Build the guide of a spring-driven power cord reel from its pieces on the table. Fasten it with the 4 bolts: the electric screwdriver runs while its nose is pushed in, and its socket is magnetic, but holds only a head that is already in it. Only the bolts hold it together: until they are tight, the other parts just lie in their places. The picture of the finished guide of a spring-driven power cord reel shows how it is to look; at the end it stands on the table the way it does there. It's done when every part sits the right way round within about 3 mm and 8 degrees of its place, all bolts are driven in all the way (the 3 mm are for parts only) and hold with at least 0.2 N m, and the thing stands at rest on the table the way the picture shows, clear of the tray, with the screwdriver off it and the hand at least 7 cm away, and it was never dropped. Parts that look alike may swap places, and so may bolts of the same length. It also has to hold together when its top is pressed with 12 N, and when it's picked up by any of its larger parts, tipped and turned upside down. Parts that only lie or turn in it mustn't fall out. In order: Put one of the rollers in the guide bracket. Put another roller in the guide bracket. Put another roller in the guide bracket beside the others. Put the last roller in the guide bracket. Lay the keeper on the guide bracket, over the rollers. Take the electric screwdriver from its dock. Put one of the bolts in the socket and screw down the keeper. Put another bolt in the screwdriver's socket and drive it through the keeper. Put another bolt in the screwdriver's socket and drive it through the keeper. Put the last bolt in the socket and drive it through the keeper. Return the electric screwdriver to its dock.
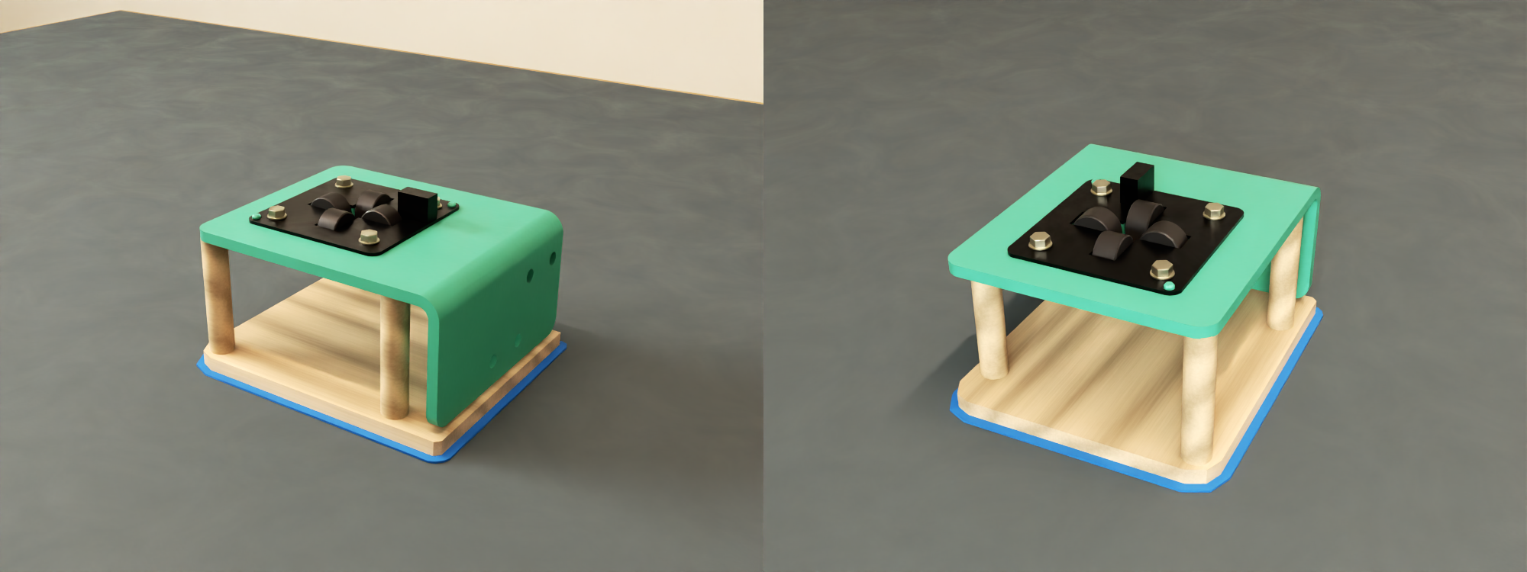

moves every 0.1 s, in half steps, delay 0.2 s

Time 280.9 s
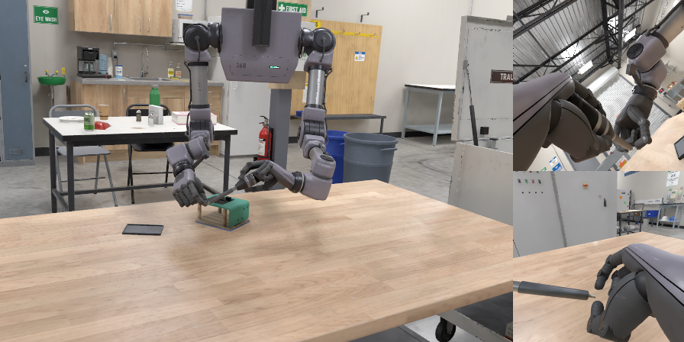C513 R468613609560573467475478406007t515531608i522562609m505543574r489540566l473538559e450577729 L498596622414542471546589493025t515472624i522433625m505432625r488457556l472460551e552570706

hold
Lt504470488
hold
hold
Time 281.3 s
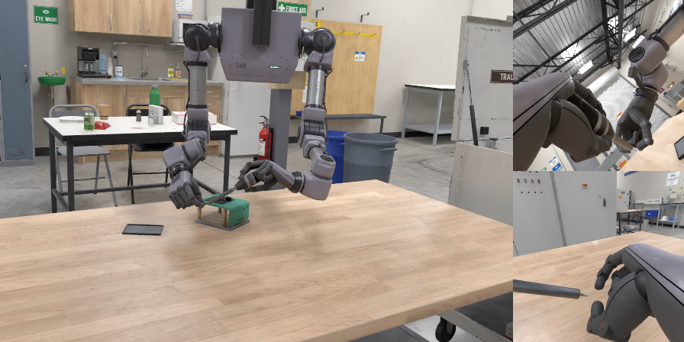C513 R467614609560573467475478406007t515531608i522562609m505543574r489540566l473538559e448577728 L498596622414542471546589493025t515472624i522433625m505432625r488457556l472460551e552570706

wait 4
R499500498t501504500i500497500 L503498501
R496502497t501503499i500498499 L508494502
R488498495501500502500t501505498i500495498m500500497r500500497l500500498 L517490507501500497500
R478490493504500507500t501506498i500494497 L528486510503498496500
R468472492508500516500m500500497r500500497l500500497 L545484512504496491500
